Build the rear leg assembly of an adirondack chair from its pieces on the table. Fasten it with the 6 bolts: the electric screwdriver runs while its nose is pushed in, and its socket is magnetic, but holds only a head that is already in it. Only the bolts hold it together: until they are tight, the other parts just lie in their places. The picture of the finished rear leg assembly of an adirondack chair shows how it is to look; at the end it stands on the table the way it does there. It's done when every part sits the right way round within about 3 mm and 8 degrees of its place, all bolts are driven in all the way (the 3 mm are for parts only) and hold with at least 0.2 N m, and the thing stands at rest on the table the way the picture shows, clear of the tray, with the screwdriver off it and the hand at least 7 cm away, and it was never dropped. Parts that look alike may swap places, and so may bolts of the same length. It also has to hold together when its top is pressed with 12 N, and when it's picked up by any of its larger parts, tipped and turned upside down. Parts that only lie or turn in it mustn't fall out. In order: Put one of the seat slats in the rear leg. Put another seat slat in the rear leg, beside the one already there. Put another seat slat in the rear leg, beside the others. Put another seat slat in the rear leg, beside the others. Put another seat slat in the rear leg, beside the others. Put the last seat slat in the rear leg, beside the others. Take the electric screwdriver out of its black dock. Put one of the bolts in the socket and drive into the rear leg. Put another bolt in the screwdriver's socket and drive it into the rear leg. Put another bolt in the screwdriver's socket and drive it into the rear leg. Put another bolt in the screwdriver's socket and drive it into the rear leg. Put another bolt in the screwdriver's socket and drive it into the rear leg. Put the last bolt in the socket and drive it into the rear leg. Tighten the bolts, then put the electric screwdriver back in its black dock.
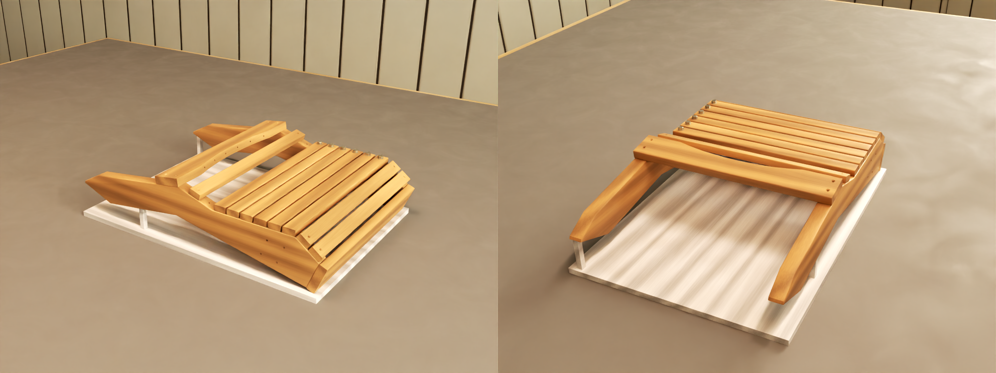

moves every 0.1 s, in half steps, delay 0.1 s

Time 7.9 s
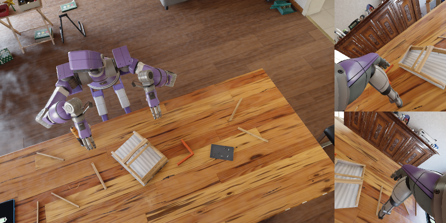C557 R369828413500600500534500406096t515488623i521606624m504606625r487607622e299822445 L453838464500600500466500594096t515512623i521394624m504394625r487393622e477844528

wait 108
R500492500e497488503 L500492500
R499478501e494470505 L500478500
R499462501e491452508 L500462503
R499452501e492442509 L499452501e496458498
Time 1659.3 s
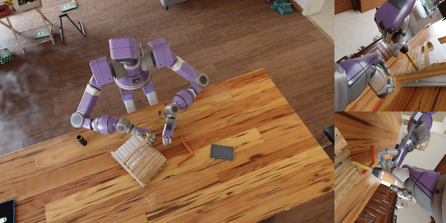C557 R454859413546537419586505551000t566596578i521532575m505528562r489527552e341845454 L470882427492589455516545588002t518466606i518440608m507457574r490460566e528852526

R499496501
R499494501
R499494501
R499490501
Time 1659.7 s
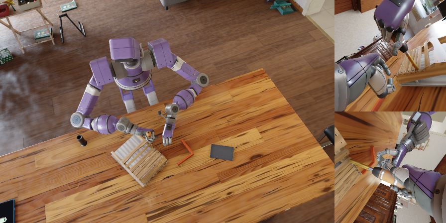C557 R454858413545537419586505551000t566596578i521532575m505528562r489527552e340845454 L470882427492589455516545588002t518466606i518440608m507457574r490460566e528852526

R500488500
hold
hold
hold
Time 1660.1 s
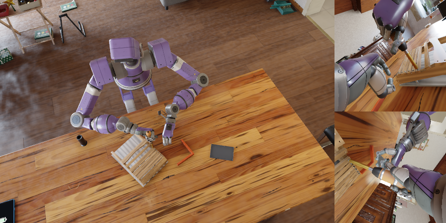C557 R454856413546536419586505551000t566596578i521532575m505528562r489527552e340844454 L470882427492589455516545588002t518466606i518440608m507457574r490460566e528852526

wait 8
R500494503
R500486503
R500478500
R499478499
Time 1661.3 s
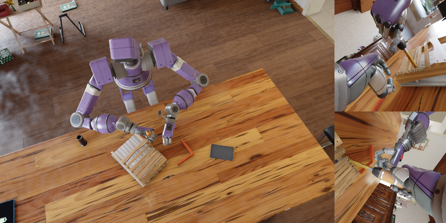C557 R454855414546536419586505551000t566596578i521532575m505528562r489527552e340844453 L470882427492589455516545588002t518466606i518440608m507457574r490460566e528852526

R500484500
hold
hold
R499500501
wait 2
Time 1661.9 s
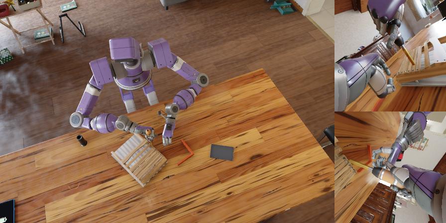C557 R454852413546536419586505551000t566596578i521532575m505528562r489527552e340842452 L470882427492589455516545588002t518466606i518440608m507457574r490460566e528852526

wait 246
R499500499
R489500488
R476500476
R461500460
R452500449
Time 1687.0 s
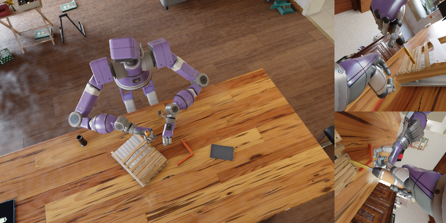C557 R451853410546536419586505551000t566596578i521532575m505528562r489527552e337838453 L470882427492589455516545588002t518466606i518440608m507457574r490460566e528852526

R447498443
R445500444
R444502443
R445502442
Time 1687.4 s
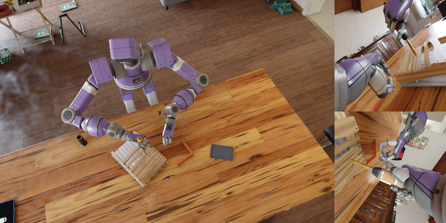C557 R440853399546536419586505551000t566596578i521532575m505528562r489527552e329827453 L470882427492589455516545588002t518466606i518440608m507457574r490460566e528852526

R444500440501500501500
R445500442
R447502443
R449504446
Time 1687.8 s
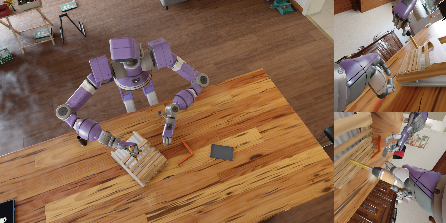C557 R430853388545537419586506550000t566596578i521532575m505528562r489527552e327823453 L470882427492589455516545588002t518466606i518440608m507457574r490460566e528852526

R460508458
R472512471
R487514485
R496512496
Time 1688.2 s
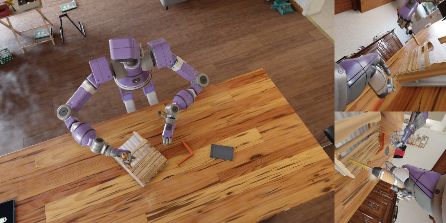C557 R421855378545537419586506551000t566596578i521532575m505528562r489527552e327827455 L470882427492589455516545588002t518466606i518440608m507457574r490460566e528852526

R500508500
hold
hold
hold
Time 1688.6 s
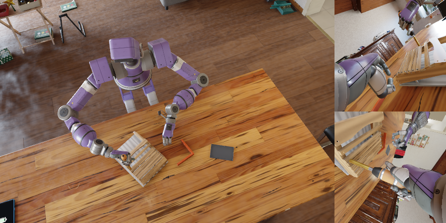C557 R421857378545537419586506550000t566596578i521532575m505528562r489527552e327828455 L470882427492589455516545588002t518466606i518440608m507457574r490460566e528852526

hold
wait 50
Re504514504
Re506530510
Re511540512
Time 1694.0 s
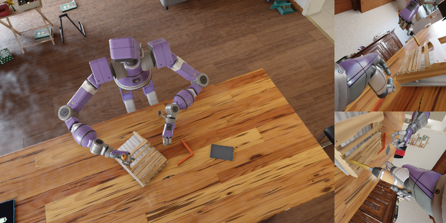C557 R421857378545537419586506551000t566596578i521532575m505528562r489527552e328829455 L470882427492589455516545588002t518466606i518440608m507457574r490460566e528852526

Re513544512
R500498500500500500500e518548514
Re522550515
Re526550514
